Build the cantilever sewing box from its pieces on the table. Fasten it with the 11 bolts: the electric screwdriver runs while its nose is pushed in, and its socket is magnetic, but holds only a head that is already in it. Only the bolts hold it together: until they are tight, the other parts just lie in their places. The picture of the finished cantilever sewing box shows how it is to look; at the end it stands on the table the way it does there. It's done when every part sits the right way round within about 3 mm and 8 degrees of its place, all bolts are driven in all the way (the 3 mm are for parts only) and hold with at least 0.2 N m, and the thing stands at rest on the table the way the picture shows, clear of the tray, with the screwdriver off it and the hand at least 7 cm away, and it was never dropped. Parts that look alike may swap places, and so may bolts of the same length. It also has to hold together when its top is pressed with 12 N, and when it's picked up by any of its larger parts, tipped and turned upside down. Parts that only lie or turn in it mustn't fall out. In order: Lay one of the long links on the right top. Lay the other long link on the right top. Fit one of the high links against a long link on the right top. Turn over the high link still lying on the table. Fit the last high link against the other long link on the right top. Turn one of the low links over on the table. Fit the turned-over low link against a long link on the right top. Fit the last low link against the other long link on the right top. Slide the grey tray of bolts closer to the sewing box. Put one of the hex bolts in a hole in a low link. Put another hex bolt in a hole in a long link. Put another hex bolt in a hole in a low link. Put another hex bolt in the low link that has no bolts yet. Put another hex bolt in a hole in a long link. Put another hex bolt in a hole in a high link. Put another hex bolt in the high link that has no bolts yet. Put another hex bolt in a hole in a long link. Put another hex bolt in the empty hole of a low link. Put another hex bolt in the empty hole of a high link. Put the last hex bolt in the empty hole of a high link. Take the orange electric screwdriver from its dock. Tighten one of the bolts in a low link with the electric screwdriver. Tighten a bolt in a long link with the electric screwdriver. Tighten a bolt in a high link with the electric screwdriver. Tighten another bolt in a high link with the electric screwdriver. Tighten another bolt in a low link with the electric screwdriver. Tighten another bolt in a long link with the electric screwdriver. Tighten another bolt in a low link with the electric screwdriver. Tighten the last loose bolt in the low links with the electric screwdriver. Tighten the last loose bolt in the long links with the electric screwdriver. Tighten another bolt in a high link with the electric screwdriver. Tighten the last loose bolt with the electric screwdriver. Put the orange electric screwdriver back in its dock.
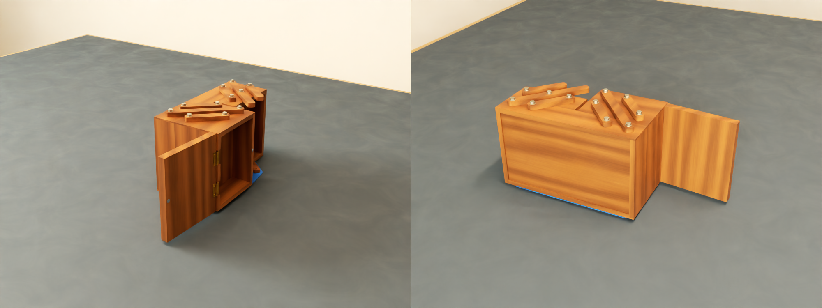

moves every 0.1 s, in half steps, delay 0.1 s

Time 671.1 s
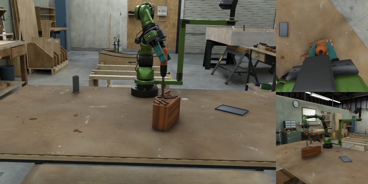C514 R535539546546585474452499412035e517488638

R500504500
hold
R501500498
R499500497
R499500497
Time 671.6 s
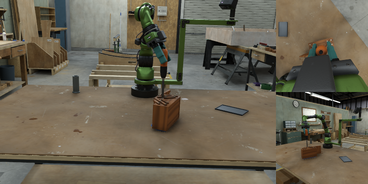C514 R535540546546585474452499412035e517488638

R499500497
hold
hold
R498502499
hold
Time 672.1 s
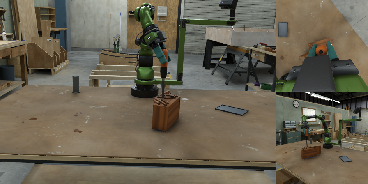C514 R535540546546585474452500412035e517488637

R498506499
R499504502
R499506502
R498508499
R498510499
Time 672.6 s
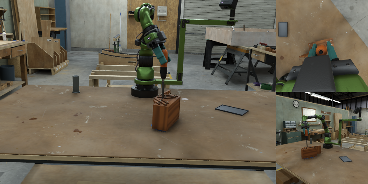C514 R535540546547585474452500412035e517488638

R498510499
R498510499
R498512499
R498512499
hold
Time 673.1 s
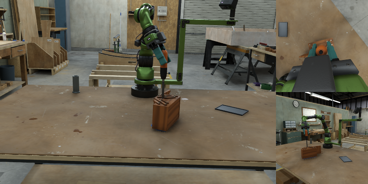C514 R535541546547585474453499412035e517488637

hold
hold
hold
hold
hold
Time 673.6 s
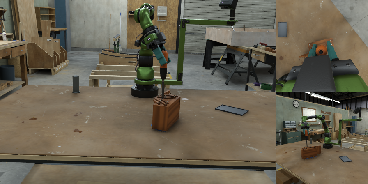C514 R535541546547584474452499412035e517488638

hold
hold
hold
hold
hold
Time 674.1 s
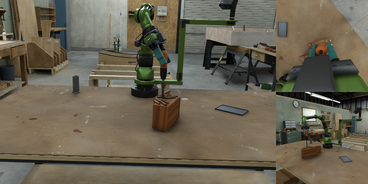C514 R535541546547584474452499412035e517488638

hold
hold
hold
hold
hold
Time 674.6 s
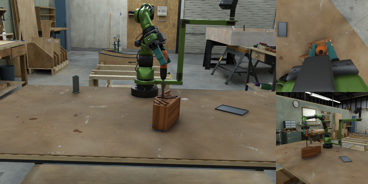C514 R535541546547584474452499412035e517488638

R499510502
hold
R500510500
R500512500
R499512502
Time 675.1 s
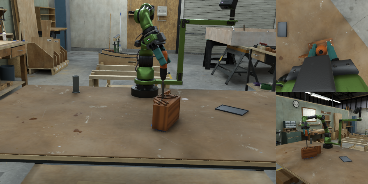C514 R535542546547584474452499412035e517488638

R499512502
hold
R499512502
R499514502
hold
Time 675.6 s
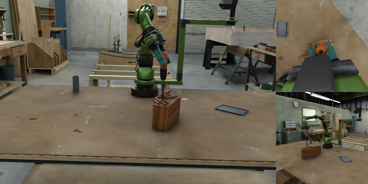C514 R535542546547584473452499412035e516488638

hold
R500514500
hold
hold
R499514502
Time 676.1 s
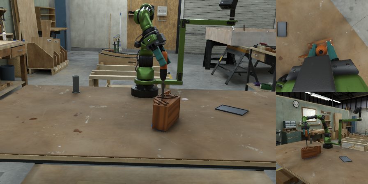C514 R535542546547584473452499412035e516488638

hold
hold
hold
hold
hold
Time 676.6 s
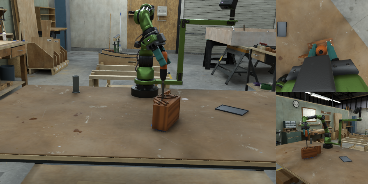C514 R535543546547584473452499412035e516488638

hold
hold
hold
hold
hold
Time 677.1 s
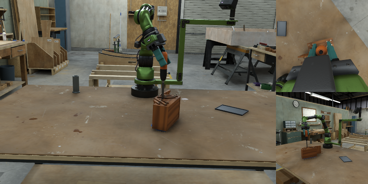C514 R535543546547584474453499412035e516488638

hold
hold
hold
hold
hold
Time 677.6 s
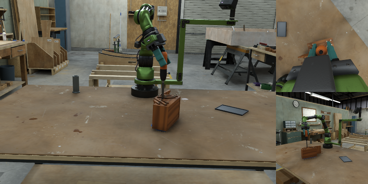C514 R535543546547584473452499412035e516488638

hold
hold
hold
R500506500
R502498501
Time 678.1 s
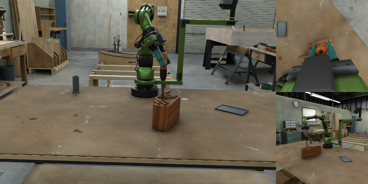C514 R535543546547584473452499412035e516488638

R503494499
R502492501
R502488501
R499480502
R499474504
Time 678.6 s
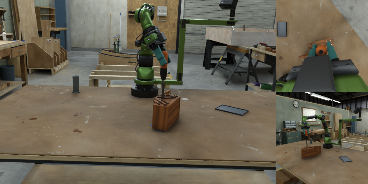C514 R535540546546585474452499412035e517488638

R497470508
R494474520
R490484537
R491494542
R491498538497500501500
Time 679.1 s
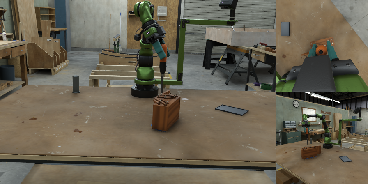C514 R534535550546585474452499412035e516486642

R495502525
R497504512
hold
hold
R500500500
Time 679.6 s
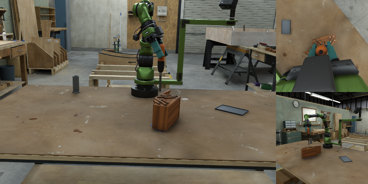C514 R533536556546585473452498412035e516484648

hold
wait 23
R495504504
R493512507
R494514506
R496510502
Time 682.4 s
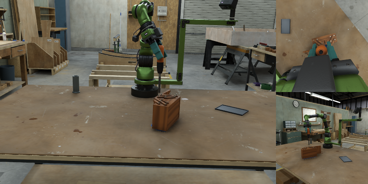C514 R532538557546585473452498412035e516484649

R497508501
R500506500
R500504500
R500502500
R498502499
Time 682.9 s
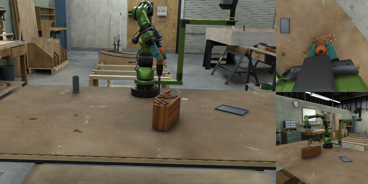C514 R532540557546585473452498412035e516484649

hold
R497500501
R497500501
hold
hold
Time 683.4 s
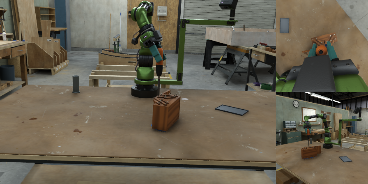C514 R531540557546585473452498412035e516484648

R499500502
hold
hold
R500500500502500501500
hold
